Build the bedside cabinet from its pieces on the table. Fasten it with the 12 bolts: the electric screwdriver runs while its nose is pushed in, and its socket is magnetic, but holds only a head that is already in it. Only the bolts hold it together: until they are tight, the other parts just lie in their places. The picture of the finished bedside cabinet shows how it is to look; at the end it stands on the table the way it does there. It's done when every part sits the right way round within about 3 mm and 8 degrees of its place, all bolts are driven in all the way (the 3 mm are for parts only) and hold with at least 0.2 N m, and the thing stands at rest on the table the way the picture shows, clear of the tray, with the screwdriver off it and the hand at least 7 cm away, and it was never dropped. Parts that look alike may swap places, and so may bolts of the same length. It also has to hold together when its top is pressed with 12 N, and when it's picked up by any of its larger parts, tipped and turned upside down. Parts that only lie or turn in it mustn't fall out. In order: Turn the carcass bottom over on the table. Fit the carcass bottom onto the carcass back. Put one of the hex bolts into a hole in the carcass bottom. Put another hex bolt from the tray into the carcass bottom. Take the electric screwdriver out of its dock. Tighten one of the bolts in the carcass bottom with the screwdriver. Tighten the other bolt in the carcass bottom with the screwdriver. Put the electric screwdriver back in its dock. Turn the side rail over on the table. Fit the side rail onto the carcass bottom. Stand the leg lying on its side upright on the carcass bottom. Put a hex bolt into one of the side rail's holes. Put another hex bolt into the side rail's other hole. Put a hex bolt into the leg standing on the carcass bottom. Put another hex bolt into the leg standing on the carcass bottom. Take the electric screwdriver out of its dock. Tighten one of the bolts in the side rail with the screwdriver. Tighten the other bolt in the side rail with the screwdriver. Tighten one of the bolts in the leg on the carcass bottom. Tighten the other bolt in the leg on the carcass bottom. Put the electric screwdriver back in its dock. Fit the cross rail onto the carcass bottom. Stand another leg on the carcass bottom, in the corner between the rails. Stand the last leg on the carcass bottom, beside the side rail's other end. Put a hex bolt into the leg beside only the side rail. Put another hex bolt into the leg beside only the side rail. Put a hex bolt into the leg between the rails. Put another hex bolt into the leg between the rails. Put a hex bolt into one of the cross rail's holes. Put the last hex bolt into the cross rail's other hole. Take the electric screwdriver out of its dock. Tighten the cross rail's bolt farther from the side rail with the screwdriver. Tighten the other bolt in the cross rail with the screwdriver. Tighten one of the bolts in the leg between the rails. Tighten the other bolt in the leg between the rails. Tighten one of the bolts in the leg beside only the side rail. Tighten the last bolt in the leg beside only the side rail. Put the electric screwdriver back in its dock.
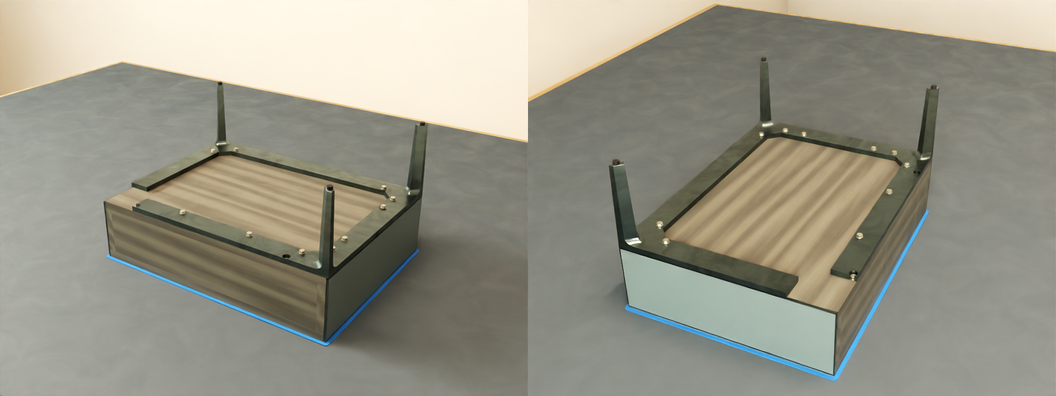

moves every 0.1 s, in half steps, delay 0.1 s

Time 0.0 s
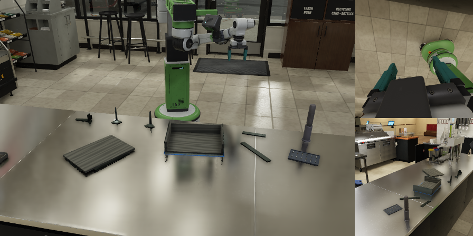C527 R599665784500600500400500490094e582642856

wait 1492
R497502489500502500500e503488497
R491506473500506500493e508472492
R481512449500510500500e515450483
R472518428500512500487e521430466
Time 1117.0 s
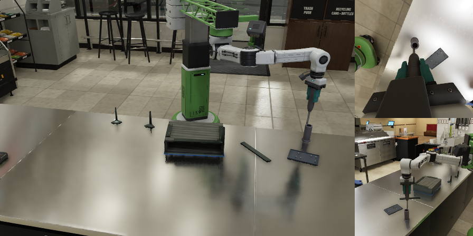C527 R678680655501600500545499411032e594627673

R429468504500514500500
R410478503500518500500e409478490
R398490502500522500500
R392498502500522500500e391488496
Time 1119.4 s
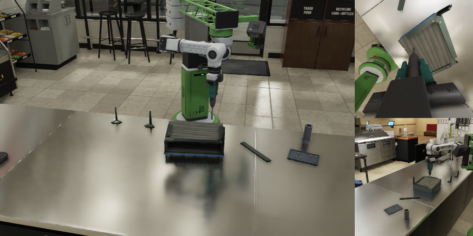C527 R544675658501600500451500413032e486621720

R390498508499522502500e474504567
R390496508500522500500
R393496506500524500500
R395498505500524500500e486502546
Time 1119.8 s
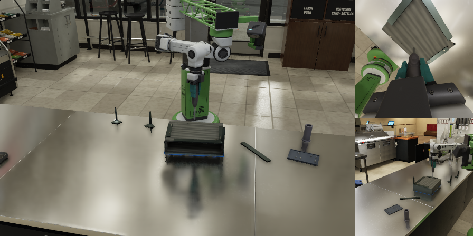C527 R520675660500600499437500422032e480623734

R400500504499522502500
R401502506499520502500
R418500505500516500500
R442496501500512500500e498498514
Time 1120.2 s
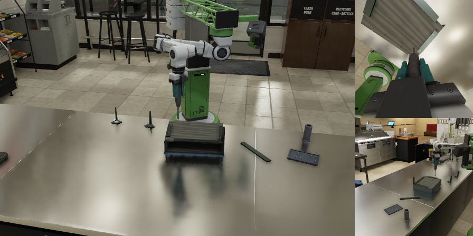C527 R498676661500600499425500434032e477625744

R465496499499508502500
R479498501499506502500
R489498501500504500500
R496496501
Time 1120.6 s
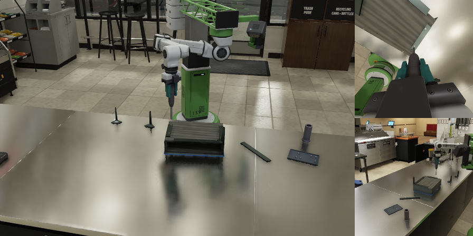C527 R491676661500600499421499438032e477625746

hold
hold
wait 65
R500506500
R500518500
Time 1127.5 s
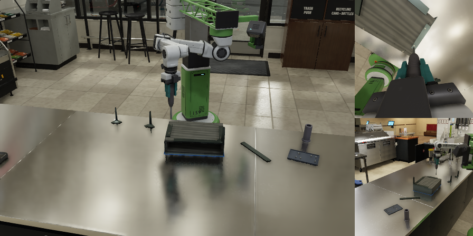C527 R491676661500600499421499438032e477625746

R501524498
R501524496
R499520498
R498512499
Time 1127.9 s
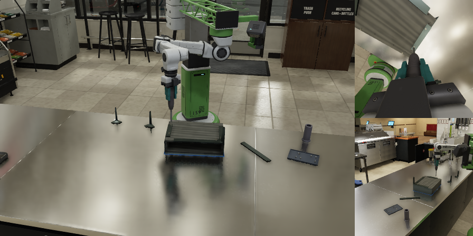C527 R491681661500600499421500438032e476628745

R499506502
hold
R500498500
hold
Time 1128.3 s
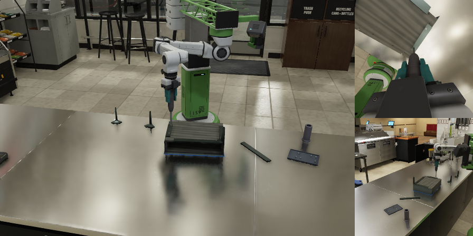C527 R491683661500600499421499438032e476629746

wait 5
R500498500
R500500500
R500502500
R500504500
R501504498
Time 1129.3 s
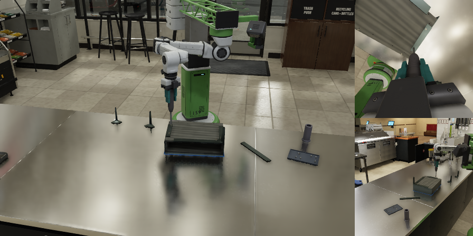C527 R491683660500600499421500438032e476630745

R501502498
R500502500
R500502500
R500502500e501496502
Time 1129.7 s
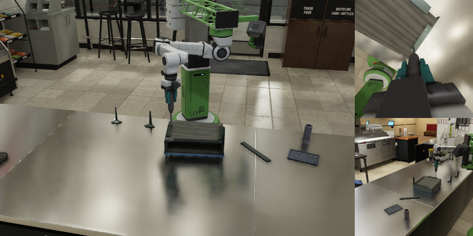C527 R491685660500600500421500438032e476631745

R502504501
R502508501
R500508500
R500510500
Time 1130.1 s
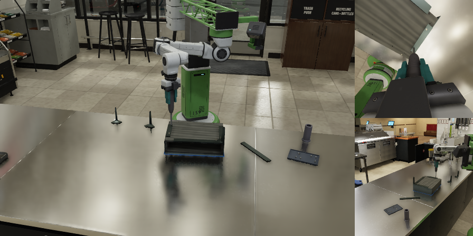C527 R491685660500600500421500438032e476630745

R500512500
R500512500
hold
hold
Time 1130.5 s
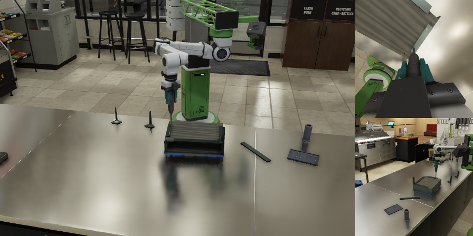C527 R491686660500600500421500438032e476630745

R500510500
hold
hold
hold
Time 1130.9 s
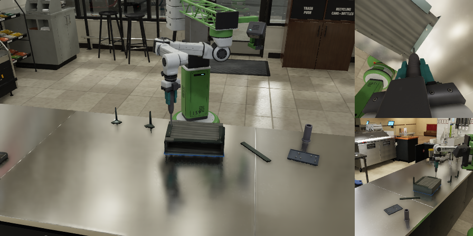C527 R491686660500600500421500438032e476631745

hold
hold
R500510500
hold
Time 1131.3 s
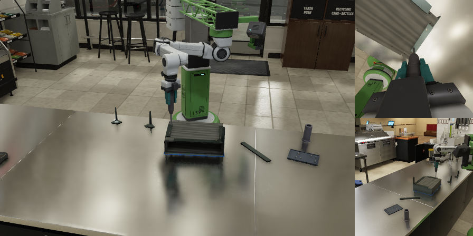C527 R491686660500600500421500438032e476631745

hold
hold
hold
R500510500
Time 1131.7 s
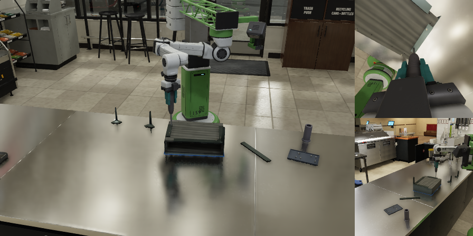C527 R491686660500600500421500438032e476631745

hold
hold
R500510500
hold
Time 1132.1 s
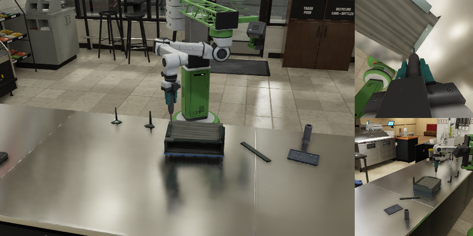C527 R491686660500600500421500438032e476631745

R500510500
hold
hold
hold
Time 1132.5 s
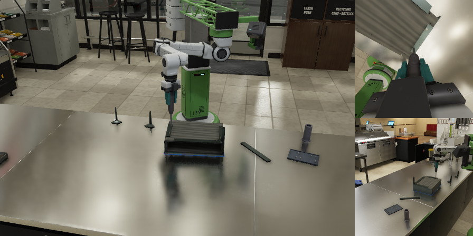C527 R491686660500600500421500438032e476631745

hold
hold
R500510500
hold
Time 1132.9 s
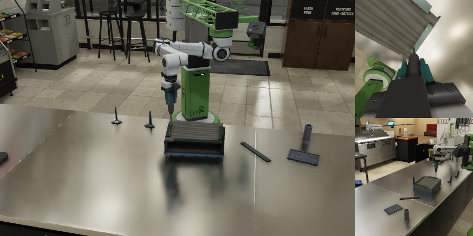C527 R491687660500600500421500438032e476631745

hold
hold
hold
hold
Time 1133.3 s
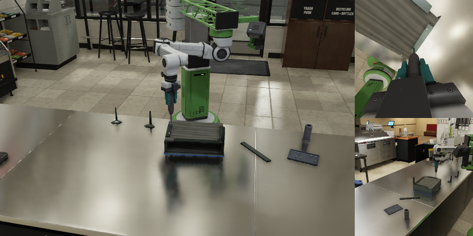C527 R491687660500600500421500438032e476631745

hold
hold
R500510500
hold
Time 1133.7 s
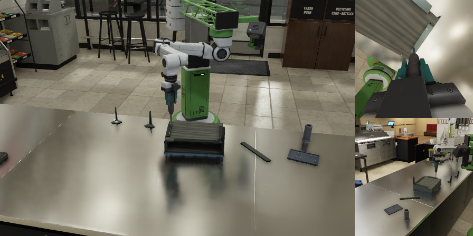C527 R491687660500600500421500438032e476631745

hold
hold
hold
hold
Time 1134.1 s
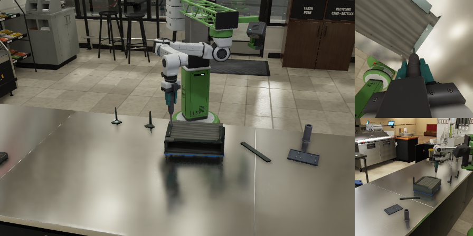C527 R491687660500600500421500438032e476631745

R501510498
hold
hold
hold
